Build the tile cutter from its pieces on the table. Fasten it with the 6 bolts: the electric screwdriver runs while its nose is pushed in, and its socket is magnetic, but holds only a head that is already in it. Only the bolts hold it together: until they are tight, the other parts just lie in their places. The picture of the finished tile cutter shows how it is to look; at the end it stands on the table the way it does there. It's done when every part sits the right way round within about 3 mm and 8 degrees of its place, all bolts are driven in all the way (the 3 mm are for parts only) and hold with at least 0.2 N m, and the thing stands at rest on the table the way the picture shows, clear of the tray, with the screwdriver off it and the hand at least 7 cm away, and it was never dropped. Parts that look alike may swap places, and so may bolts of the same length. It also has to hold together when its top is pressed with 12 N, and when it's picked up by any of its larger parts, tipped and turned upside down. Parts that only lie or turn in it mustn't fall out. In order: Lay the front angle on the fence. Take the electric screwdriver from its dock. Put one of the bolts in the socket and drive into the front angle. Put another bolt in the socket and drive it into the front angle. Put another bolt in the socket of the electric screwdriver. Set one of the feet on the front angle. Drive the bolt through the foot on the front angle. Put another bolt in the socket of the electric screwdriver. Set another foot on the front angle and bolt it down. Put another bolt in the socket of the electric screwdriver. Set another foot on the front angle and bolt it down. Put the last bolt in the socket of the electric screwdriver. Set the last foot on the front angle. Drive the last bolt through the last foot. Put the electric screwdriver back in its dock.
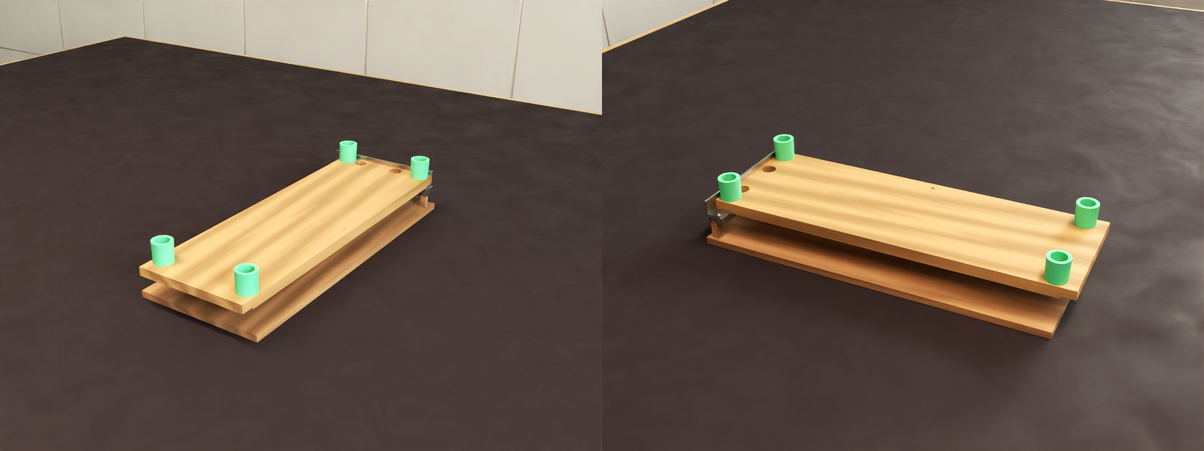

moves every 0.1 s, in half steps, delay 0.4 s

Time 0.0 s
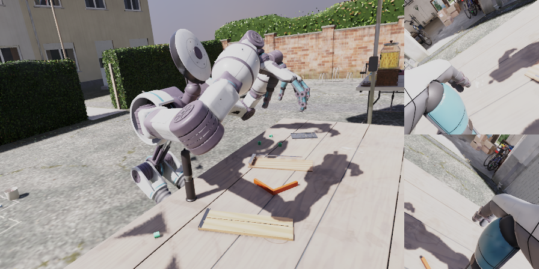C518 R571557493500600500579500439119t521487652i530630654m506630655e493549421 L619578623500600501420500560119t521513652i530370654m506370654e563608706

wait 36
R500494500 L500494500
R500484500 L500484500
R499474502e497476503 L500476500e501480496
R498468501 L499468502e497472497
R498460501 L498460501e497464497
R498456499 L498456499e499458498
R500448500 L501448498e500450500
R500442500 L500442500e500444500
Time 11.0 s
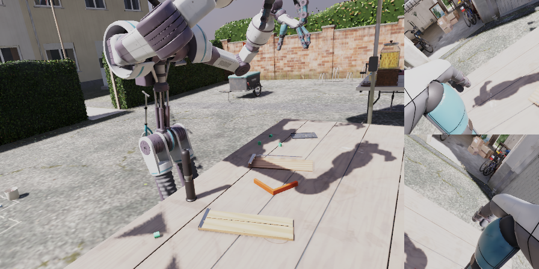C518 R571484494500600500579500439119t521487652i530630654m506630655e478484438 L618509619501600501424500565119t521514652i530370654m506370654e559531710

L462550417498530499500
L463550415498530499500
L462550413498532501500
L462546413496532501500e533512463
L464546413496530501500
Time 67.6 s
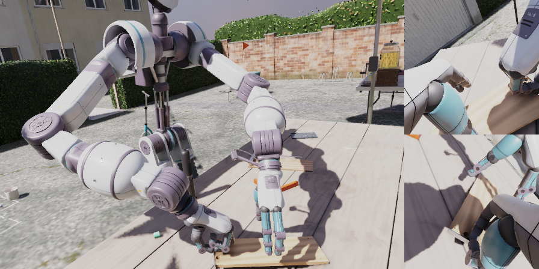C518 R496637404490599500599510504000t524549633i528566635m508556579e377550445 L532625407491600498497501600119t521514652i530371654m506370655e552548545

hold
hold
hold
hold
hold
hold
hold
hold
hold
hold
hold
hold
hold
hold
hold
hold
hold
hold
hold
hold
hold
hold
hold
hold
hold
hold
hold
hold
hold
hold
hold
hold
hold
hold
hold
hold
hold
hold
hold
hold
hold
hold
hold
hold
hold
hold
hold
Rt502510495
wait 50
L498510499
L499526498500498500500t500499500i501500500
L497540495i500499500
L497546495500498500500t500498501i500501500m500501500
L497544497500498500500
L498536499t500498501i500502501m500502500
L498528499m500502500
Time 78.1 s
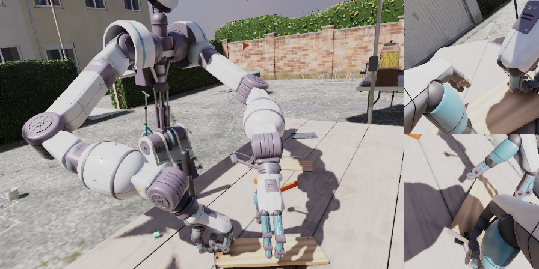C518 R496637404490599500599510504000t524549634i528566635m508556579e377550445 L532628407491600498497501600119t521514652i530372654m506370655e551549545

L498526501
L498518499
hold
L500500500
Lt500499500
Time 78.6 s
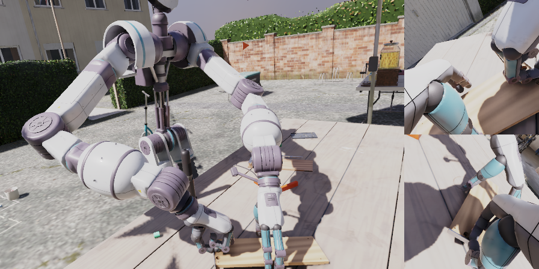C518 R496637404490599500599510504000t524549634i528566635m508556579e377550445 L531639406491600498496501600118t521511653i530373654m506372654e544554543

Lt500495500i500504500m500504500
Lt500492500i500507500m500508500
Lt500490500i500510500m500510500
Lt500490500i500510500m500511500
Lt500498500i500499500m500499500
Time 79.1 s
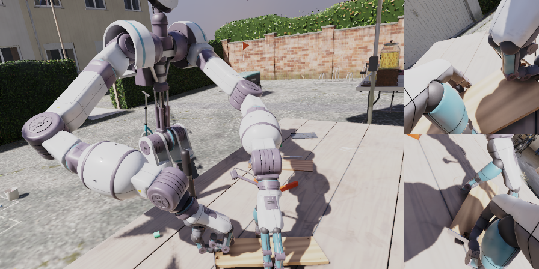C518 R496637404490599500599510504000t524549634i528566635m508556579e377550445 L531640406491600498496501600116t521510653i530373655m506372654e543554542

Lt500495501i500500501m500498500
Lt500493502i500502501m500499500
hold
Lt500492501i500505500m500503500
hold
hold
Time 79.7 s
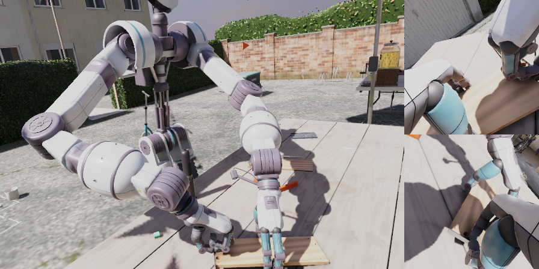C518 R496637404490599500599510504000t524549634i528566635m508556579e377550445 L531640406491600498496501600101t522502653i530381655m506380654e543554543

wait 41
Rt501506497i501495497 Lt501489501i499506501m500503500
Rt500501500i500499500 Lt501485501i499509501m500504500
Rt500499500i500501500
Lt501485501i500510501m500505500
Rt500498500i500502500
Rt500496500i499504500m500499505
Rt500493500i499507500m500500507
Rt500491500i499510500m500500507
Rt500490500i499510500m500500503 Lt500486501
Ri499507500m500500503
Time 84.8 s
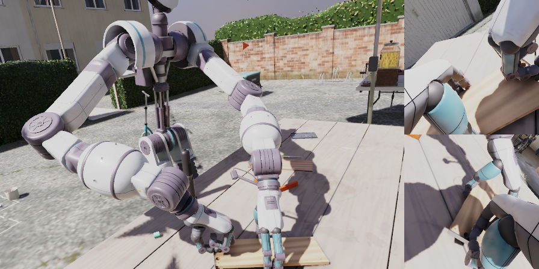C518 R496637404490599500599510504000t524548634i528567635m508556579e377550445 L531640406491600498496501600098t522500653i530382655m506381654e543554542

Rt500497500m500499506
hold
Rm500500505
hold
R499494502
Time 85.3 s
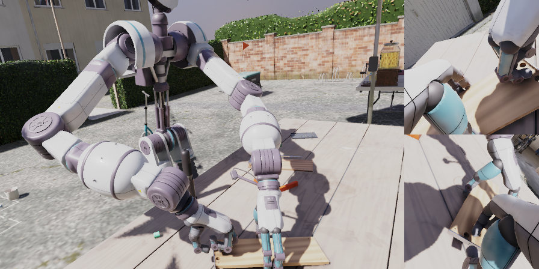C518 R496637404490599500599510504011t524536634i526580635m508555587e377550445 L531640406491600498496501600098t522500653i530382655m506381654e543554542

R495478503
R493456502
R493434504501502498500
R492416508501506498500
R496404515501510496500
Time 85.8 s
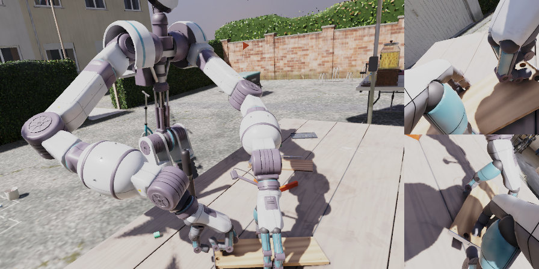C518 R496636404490599500599510504011t524536634i526581635m508555593e377550445 L531640406491600498496501600098t522500653i530382655m506381654e543554542

R502398517501512496500 L500492500
R504398518501512496500 L502476501
R506398516500512494500 L504456507e538484514
R506400516500512494500 L510440524500502500500
R504400516501512496500 L519438545500504500500
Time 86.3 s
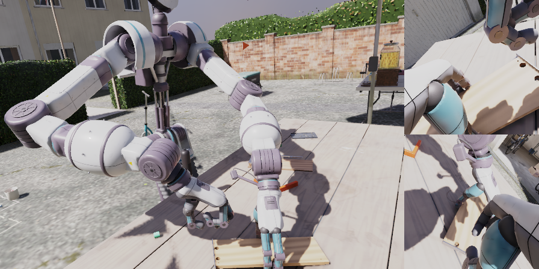C518 R494615406492600500600508498011t524536634i526581635m508555593e369539443 L531640406491600498496501600098t522500653i530382655m506381654e543554542

R502398515501512496500 L530448564500506500500
R503402513501510496500 L535462578500506500500e577490575
R503414511501510496500 L538470587502506501500
R504426509501508496500 L540470588502508501500
R504446507501506498500 L539478585502508501500
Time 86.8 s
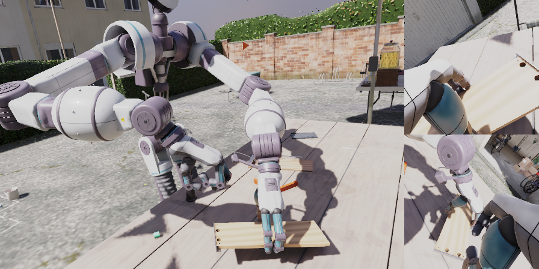C518 R496588410496600500599504487011t524536634i526581635m508555593e362523440 L534627412492600498498502600098t522500653i530382655m506381654e554551549

R503466505500504500500 L537484585502508501500e556486577
L536486589502508499500
L537486591502508499500
R500500500 L536494595502508501500
L537498593502508501500e539486585
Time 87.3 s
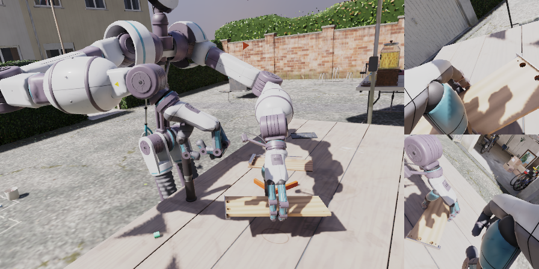C518 R497568413500600500598500479011t524536634i526581635m508555593e359511439 L544620435494600498504502600098t522500653i530382655m506381654e573549571

L537500591502508501500
L540500590502508501500
L538502589502508501500
L538498587502508499500e523478581
L540496590502508499500
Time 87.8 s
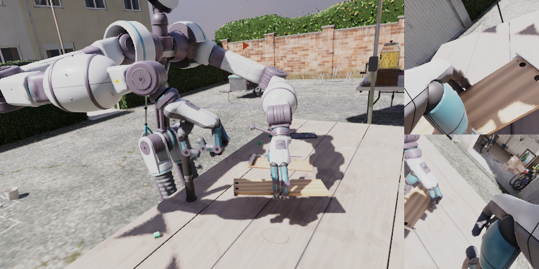C518 R497567413499600500598501479011t524536634i526581635m508555593e359511439 L554618460496600499511502599098t522500653i530382655m506381654e586546594

L542496590502508501500
L541502592502508501500
L539502592502508501500e509474581
L537500591502508501500
L538498589501508498500
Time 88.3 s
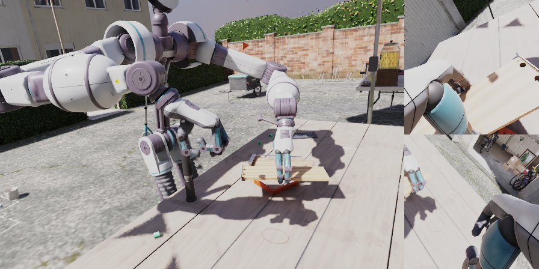C518 R497567413500600500598501479011t524536634i526581635m508555593e359511439 L565618483497600499518501598098t522500653i530382655m506381654e592542616

L535500592502508499500
L537500591502508501500e497472578
L540498590500508500500
L540502590501508498500
L537508591502508499500
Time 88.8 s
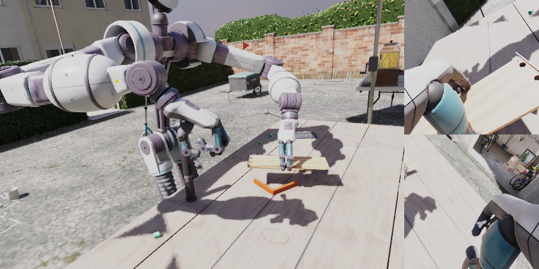C518 R497568413499600500598501479011t524536634i526581635m508555593e359511439 L575618508499600500526501597098t522500653i530382655m506381654e594536639

L540508590500506500500
L542506590500506500500e484476566
L541508586501508498500
L535510578502508499500
L526516563
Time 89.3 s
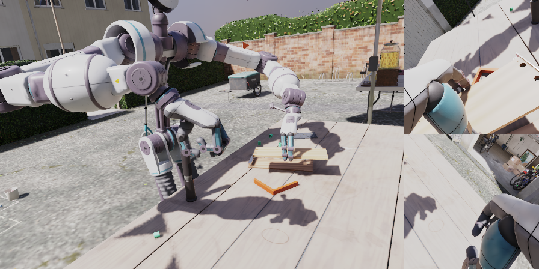C518 R497567413499600500598501479011t524536634i526581635m508555593e359511439 L585619532500600500533500594098t522500653i530382655m506381654e592530660

L515524535502502501500
L507526512
hold
hold
hold
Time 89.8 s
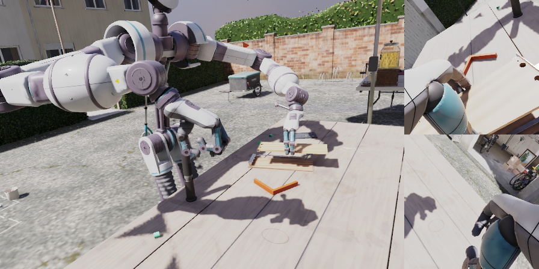C518 R497567413499600500598501479011t524536634i526581635m508555593e359511439 L594622552501600500538500593098t522500653i530382655m506381654e587525676

hold
hold
L500500500t500486501
hold
hold
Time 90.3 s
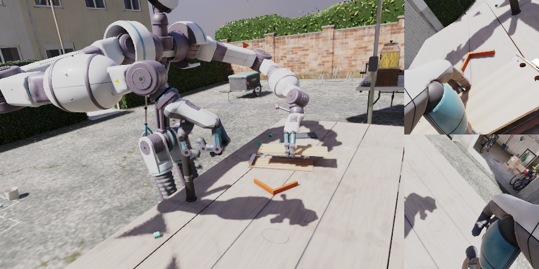C518 R497567413499600500598501479011t524536634i526581635m508555593e359511439 L595625553501600500538500592098t522500653i530382655m506381654e587526676

hold
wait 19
L496508501
L489524503500498500500
L484534506
L483534508500498500500e499506498
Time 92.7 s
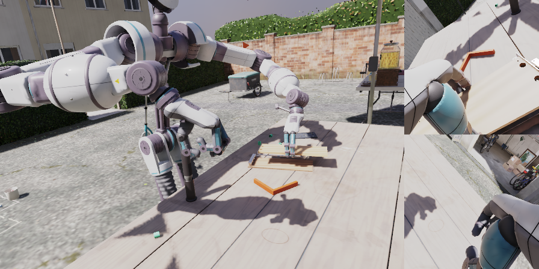C518 R497567413499600500598501479011t524536634i526581635m508555593e359511439 L595625553501600500538500592098t522500653i530382655m506381654e587527676

L488522505
L495508503
hold
Li500511502
Lm500505501
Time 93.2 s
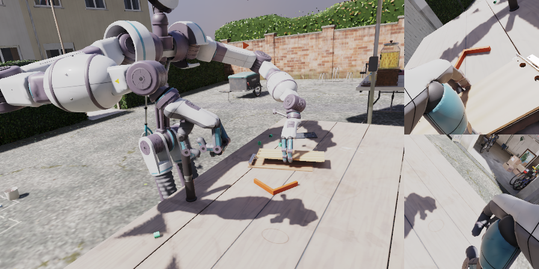C518 R497567413499600500598501479011t524536634i526581635m508555593e359511439 L591632554501600500537499593098t521500653i530382655m506381654e586529676

hold
Li500511501
hold
Lm500505500
Li500510501
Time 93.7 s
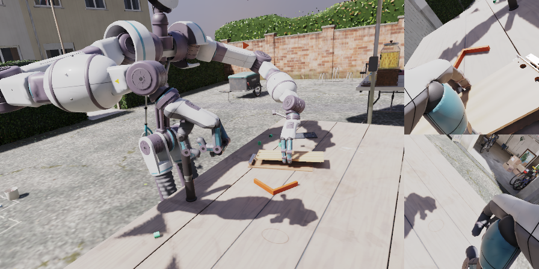C518 R497567413499600500598501479011t524536634i526581635m508555593e359511439 L591633554501600500537500593097t521500653i530383655m506381655e586529676

hold
hold
hold
hold
hold
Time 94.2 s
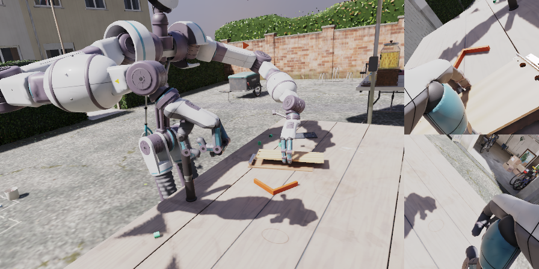C518 R497567413499600500598501479011t524536634i526581635m508555593e359511439 L591633554501600500537500593097t521500653i530383655m506382655e586529676

hold
hold
hold
hold
hold
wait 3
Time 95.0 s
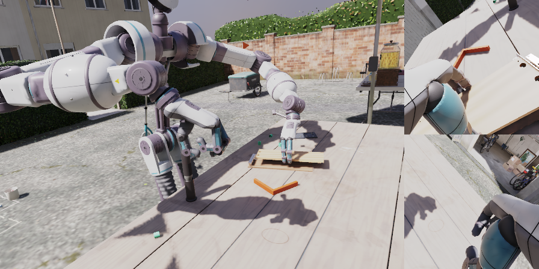C518 R497567413499600500598501479011t524536634i526581635m508555593e359511439 L591633554501600500537500593097t521500653i530383655m506382655e586529676

Li499510501
hold
hold
hold
hold
hold
Li500510501
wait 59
L493500502
L481502507
L472504511501498498500
L468504512499498498500
L473506509
L480508505
L489510503
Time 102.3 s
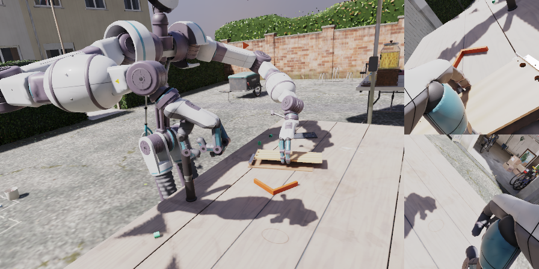C518 R497568413499600500598501479011t524536634i526581635m508555593e359511439 L589633555501600500536499593097t521500653i530383655m506382655e586529677

L495510503
L498508501
hold
hold
hold
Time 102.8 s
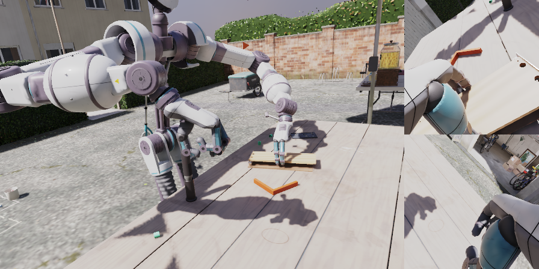C518 R497568413499600500598501479011t524536634i526581635m508555593e359511439 L583636557502600500536500593097t521500653i530383655m506382655e584529679

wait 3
L500500500
L500502500
L500502500
L500502500
L500502500500498500500
